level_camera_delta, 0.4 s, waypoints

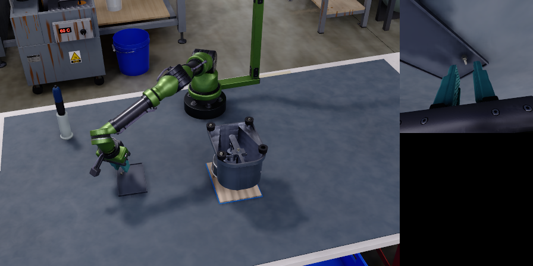R -286 1175 1305, 15 91 38, -94 1 35, 24. Camera 1209, -1 62 78, 100 2 0

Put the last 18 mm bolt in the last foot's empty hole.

R500514499499502500489
